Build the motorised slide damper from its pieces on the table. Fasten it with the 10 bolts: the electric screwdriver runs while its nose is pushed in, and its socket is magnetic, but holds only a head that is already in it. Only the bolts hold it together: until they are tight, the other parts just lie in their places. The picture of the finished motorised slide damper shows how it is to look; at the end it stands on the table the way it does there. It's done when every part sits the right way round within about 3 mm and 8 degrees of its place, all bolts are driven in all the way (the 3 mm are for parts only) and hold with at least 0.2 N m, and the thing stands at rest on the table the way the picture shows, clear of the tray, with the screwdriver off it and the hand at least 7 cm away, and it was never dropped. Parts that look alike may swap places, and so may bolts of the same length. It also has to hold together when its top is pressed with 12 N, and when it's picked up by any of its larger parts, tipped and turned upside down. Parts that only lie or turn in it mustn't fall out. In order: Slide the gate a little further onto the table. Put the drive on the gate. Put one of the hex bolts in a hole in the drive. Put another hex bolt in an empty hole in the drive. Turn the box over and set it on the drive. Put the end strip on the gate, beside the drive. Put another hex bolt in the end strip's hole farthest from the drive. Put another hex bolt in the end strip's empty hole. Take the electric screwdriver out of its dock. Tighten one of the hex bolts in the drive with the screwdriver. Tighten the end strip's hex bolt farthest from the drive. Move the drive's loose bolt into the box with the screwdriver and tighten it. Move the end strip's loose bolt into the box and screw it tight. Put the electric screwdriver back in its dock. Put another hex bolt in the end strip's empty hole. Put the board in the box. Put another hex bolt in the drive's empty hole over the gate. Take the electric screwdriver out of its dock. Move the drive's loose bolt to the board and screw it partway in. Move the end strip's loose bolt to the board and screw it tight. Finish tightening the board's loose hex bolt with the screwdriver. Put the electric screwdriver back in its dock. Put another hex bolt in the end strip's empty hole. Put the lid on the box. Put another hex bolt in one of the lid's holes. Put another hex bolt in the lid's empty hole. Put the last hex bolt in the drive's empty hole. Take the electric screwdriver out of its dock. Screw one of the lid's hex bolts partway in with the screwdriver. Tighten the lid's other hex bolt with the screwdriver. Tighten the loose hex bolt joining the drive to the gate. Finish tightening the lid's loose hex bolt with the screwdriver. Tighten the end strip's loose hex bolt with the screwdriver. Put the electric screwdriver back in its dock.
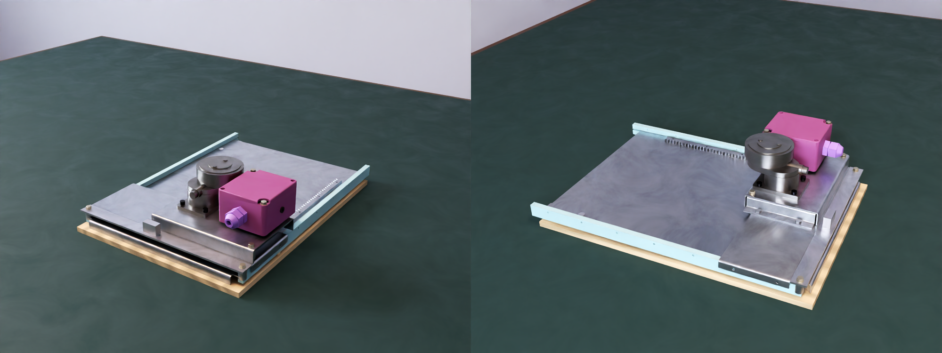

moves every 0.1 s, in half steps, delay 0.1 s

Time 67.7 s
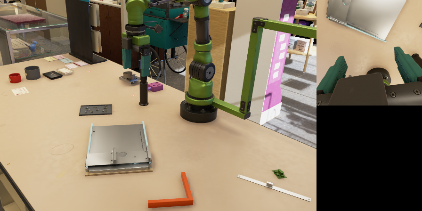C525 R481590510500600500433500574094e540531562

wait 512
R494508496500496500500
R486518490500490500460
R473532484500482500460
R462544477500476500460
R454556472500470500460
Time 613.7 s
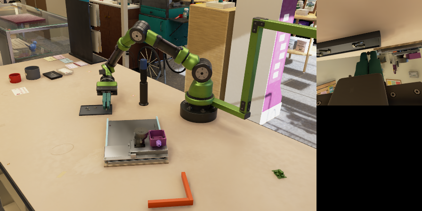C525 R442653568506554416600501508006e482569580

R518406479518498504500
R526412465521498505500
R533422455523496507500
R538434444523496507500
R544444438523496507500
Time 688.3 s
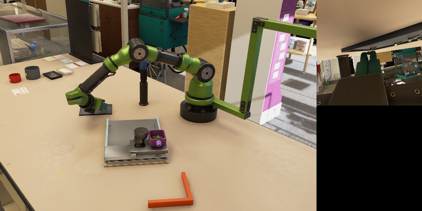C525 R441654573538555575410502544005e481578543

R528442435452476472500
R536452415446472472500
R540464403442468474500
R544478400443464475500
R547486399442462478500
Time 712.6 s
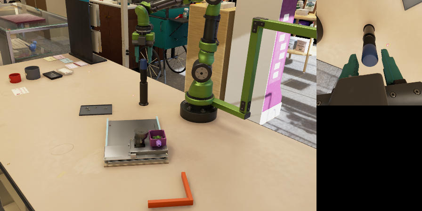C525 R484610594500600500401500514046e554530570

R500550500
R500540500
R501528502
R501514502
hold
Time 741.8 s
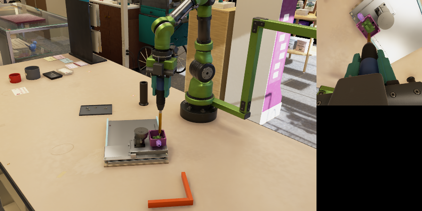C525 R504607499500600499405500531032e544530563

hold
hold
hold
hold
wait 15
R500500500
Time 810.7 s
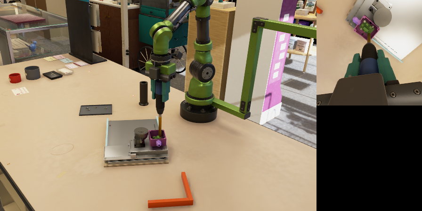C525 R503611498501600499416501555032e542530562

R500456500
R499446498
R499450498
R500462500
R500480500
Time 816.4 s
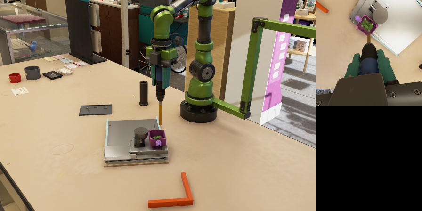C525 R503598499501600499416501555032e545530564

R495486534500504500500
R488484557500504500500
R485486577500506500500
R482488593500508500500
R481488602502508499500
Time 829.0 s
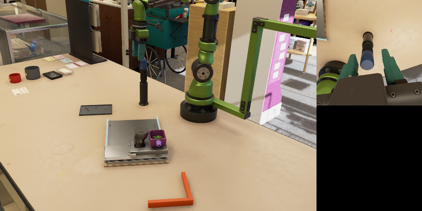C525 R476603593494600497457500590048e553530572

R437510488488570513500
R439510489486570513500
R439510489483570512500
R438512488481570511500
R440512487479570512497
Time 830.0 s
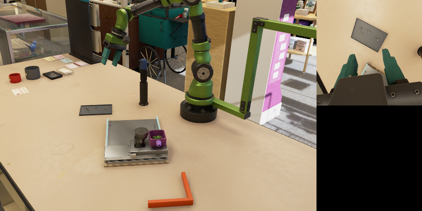C525 R443610586466593488574534558050e534531571

R448526484467566507500
R448530484466564506500
R452532485464562506500
R457534485462562507500e470510504
R459538485460562506500
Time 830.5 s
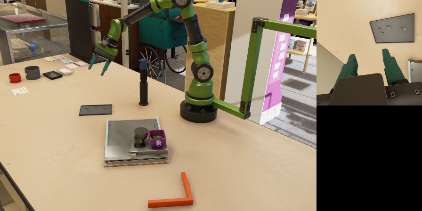C525 R429618581452586484588547492050e524534570

R461544484459560504500
R465550485456558503500
R472554486455556503500
R477558489455556503500
R482562490454554501500
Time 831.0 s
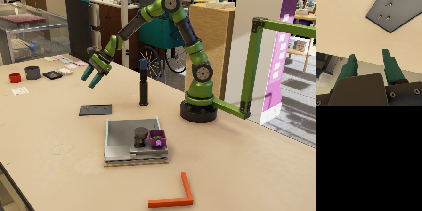C525 R419632577440578480564532430050e513538571

R489562493454548501500
R492558496459542504500
R496548499471530502500
R498534501484516501500
R498516501492508501500
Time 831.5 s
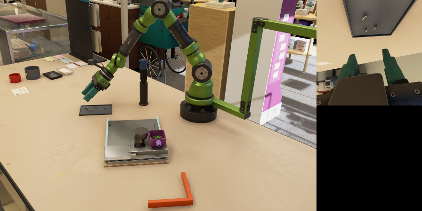C525 R416647576432570478533502406050e503545576

hold
hold
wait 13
R500502500500500500460
R501510497
R501520497500502500500
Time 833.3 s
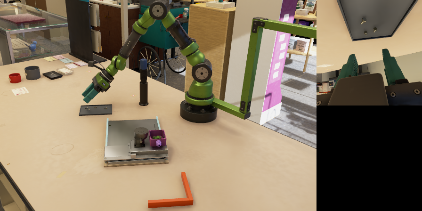C525 R416648576431569478531500405050e501546576

R502526499500506500500
R503526501500506500500
R501526502500504500500
R501526502
R500520500
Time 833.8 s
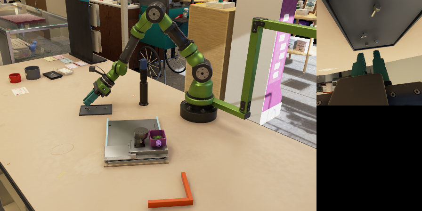C525 R417655576431569480527500404011e497549574

R500514500
R500510500
R500510500
hold
R503506501
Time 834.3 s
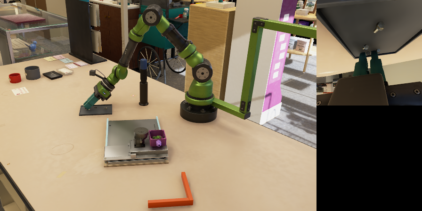C525 R417658576430569480527500404010e494552574

R503506501502500499490
hold
R502506499499500498500
hold
hold
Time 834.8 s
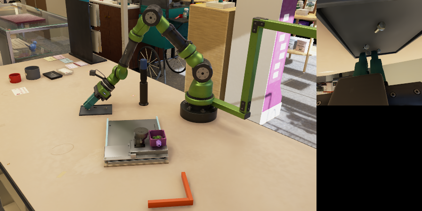C525 R417658576430569480527500404010e494552573

hold
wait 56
R502502499
R502492499
R502470499502500499500
R500440500504500499500
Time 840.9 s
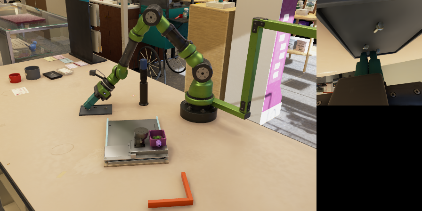C525 R417658576430569480527500404006e494551574

R501418496504498499500
R499404492506496498500
R498404482509492497500
R496416465516490497500
R497432448520490497500e541476448
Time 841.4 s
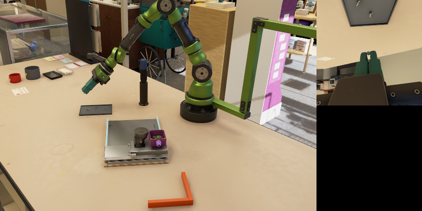C525 R417636573432571482531505405006e510540574

R502452432524488496500
R507466423525486493500
R512476418527484493500e524496436
R514482413529482492500
R518486413529482492500
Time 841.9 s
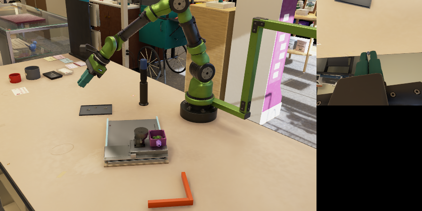C525 R418623555437577491543525413006e520536558

R524490411529482492500
R529492414530480489500
R532492415530478489500
R535494418528480490500
R540498420528480488500
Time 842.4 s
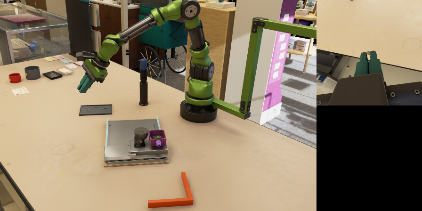C525 R426620531444583503560543433006e527539540

R546500425527478486500
R551500427527478486500
R556500430527478486500e521510474
R561502432526478484500
R564504435526478483500
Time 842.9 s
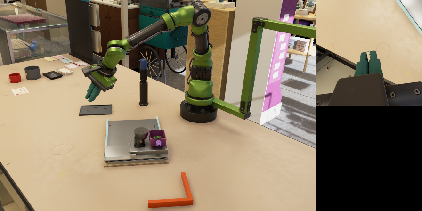C525 R439619511452586515577550459006e534542530

R568502440524478483500
R571502443524478483500e517508483
R575504446524480483500
R577504448523480481500
R582502450523478481500
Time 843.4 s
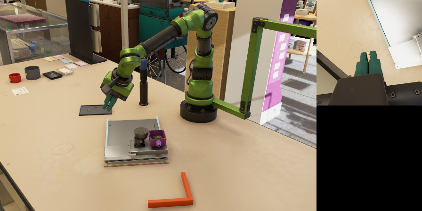C525 R459620495461588527589543488006e540545524

R586504455523478481500
R591506458522478479500
R594510461522478478500
R598512464520478478500
R599520468520480478500
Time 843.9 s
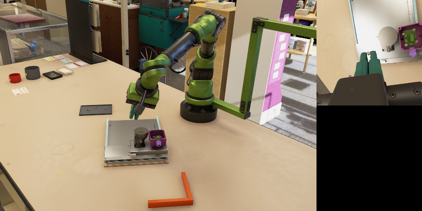C525 R483621483470587539595526516006e546548519

R598530470520482478500e509516482
R586550474517484481500
R570572482511486483500
R545590491508490487500
R520598497506494492500
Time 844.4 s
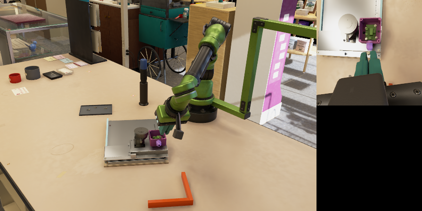C525 R508632476478584549594504535006e550554513

R504584501
R501562502499498498500
R500538500
R497520499
R497508499500500500500
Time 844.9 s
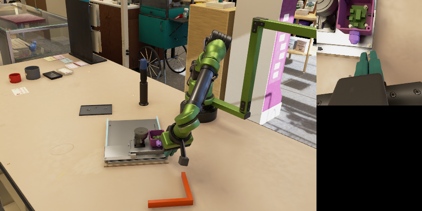C525 R511652476480583551592499538006e550563506

R500502500
hold
hold
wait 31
R500502500
R500504500
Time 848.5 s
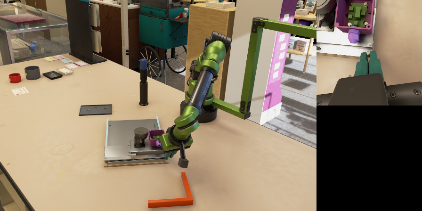C525 R511653475480583551592499538006e550563505

hold
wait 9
R500502500
R500504500
R500504500
hold
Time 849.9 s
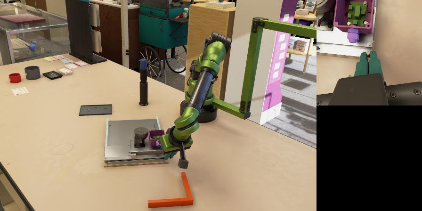C525 R511654475480583551592499538006e550564505

R500502500
hold
R500502500
R499504498
R499504498
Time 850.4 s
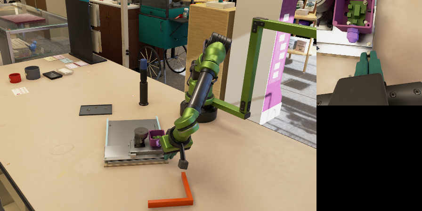C525 R511655475480583551592499538006e550564505

hold
hold
hold
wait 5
R500500500500500500514
R500500500500500500504
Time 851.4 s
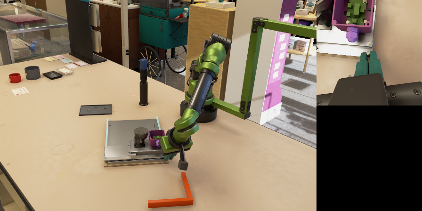C525 R511655475480583551592499538006e550564505

hold
hold
R500500500
hold
hold
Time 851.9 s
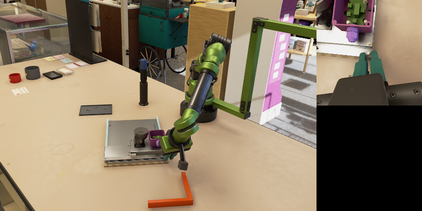C525 R511655475480583551592499538010e550564505

hold
hold
hold
hold
hold
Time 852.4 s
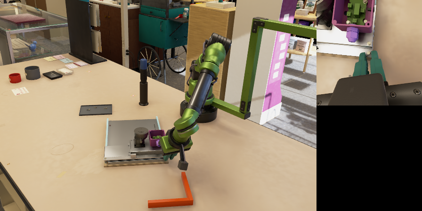C525 R511655475480583551592499538010e550564505

hold
hold
hold
hold
hold
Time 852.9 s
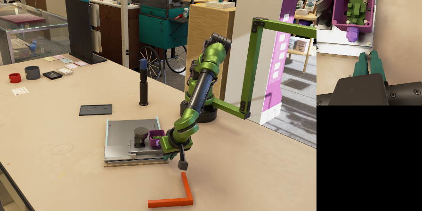C525 R511655475480583551592499538010e550564505

hold
hold
hold
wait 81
R500492500
R499480498
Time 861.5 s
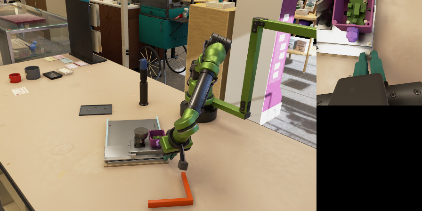C525 R511655475480583551592499538010e550564505

R506472481495496493500
R516470456489492487540
R529476437485488480540
R539486425483486474540
R542492420480484473540
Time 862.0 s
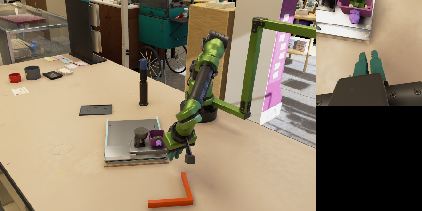C525 R516648465487589543589492545010e548562506

R542492420478484474540
R543494422479484476540
R543498422477484476540
R543498422477484476534
R545496423475484477500
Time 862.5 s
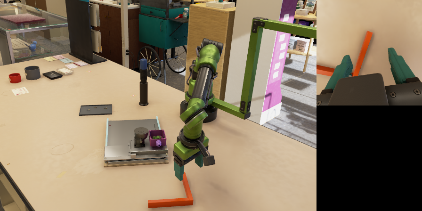C525 R528647443505597523577482561079e544568502

R548496426474482479500
R549496428474482479500
R552498429474484479500
R553498433473484482500
R556498436473484482500
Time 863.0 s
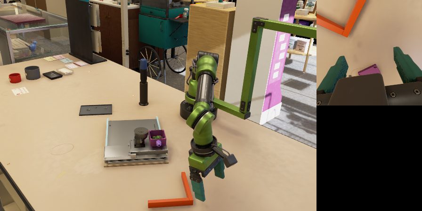C525 R542646423522597503562483577091e541577498

R559500437471484483500
R559502439471484483500
R561504443471484485500
R551510457475486488500
R537518472482492491500
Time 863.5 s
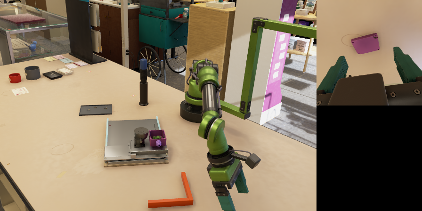C525 R558646408538591483547496588091e541586495

R519516487
R509508495497498499500
hold
R500500500
hold
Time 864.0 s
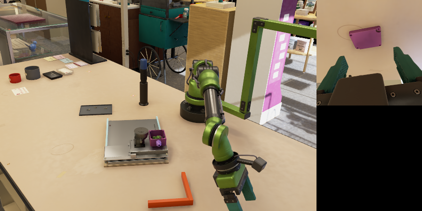C525 R562648405542589479544500590091e542588494

hold
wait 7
R502508499500500500488
R503520497
R504530494
R504534494
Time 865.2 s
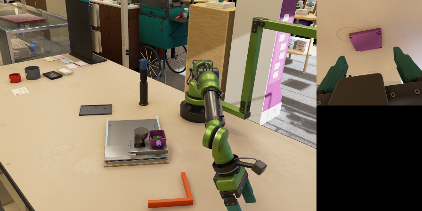C525 R562651405542589479545500590091e542589494

R505532496500502500500
R505530496
R505524496
R505518496
R504510499
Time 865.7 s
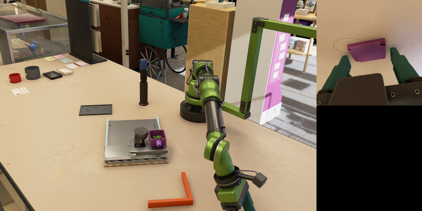C525 R563659404541589479545500589079e543595493

hold
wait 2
R500500500500500500460
R500500500500500500460
R500500500500500500460
hold
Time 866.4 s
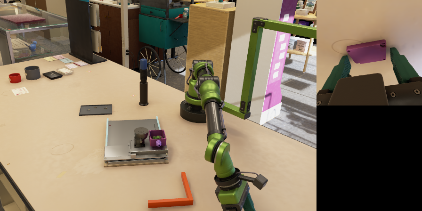C525 R564660404541589479545500589077e543596492

R500500500500500500460
R500500500500500500490
R500500500500500500490
R500500500500500500490
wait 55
R500494500
R498484501
R495466510500498500500
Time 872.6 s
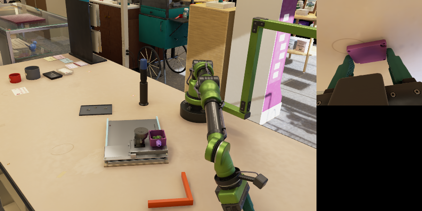C525 R564659404541589479545500589065e543596492

R491446529500494500500
R484438552501490502500
R477444574501486502500e472390546
R471456588503484501500
R470464595503484501500
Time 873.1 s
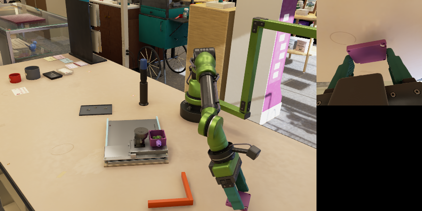C525 R559645416542589482538501593065e539574500

R466470597503486501500
R462476598503484501500
R460480597503484501500
R455484596503484501500
R451488596502484499500
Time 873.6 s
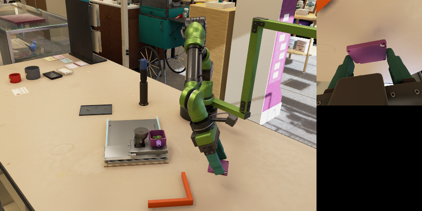C525 R549638443543589488525501597065e532552517

R448490594502484499500
R446492593502484499500
R441494591502482499500
R437494586502482499500
R433494583502482499500
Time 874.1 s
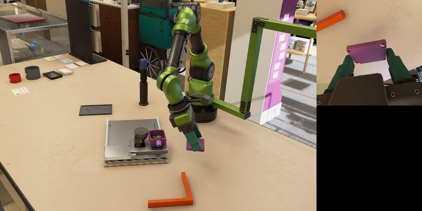C525 R533635468545589495509501600065e527542532

R430498579500482500500
R424500573502482499500
R419504566502484499500
R414510557502484499500
R427516545502486499500
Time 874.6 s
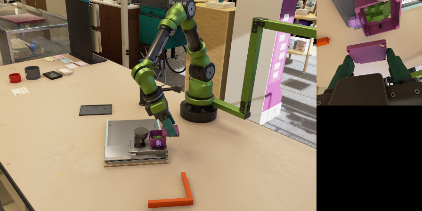C525 R512635488546589503494500600065e522540541

R452522527500490500500
R477524512500494500500
R492520503
R498514501
R500506500
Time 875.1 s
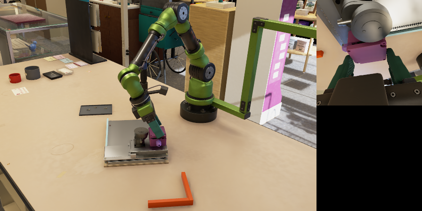C525 R503640493546589506487500599065e515543540

hold
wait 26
R502504499
hold
hold
R501502502
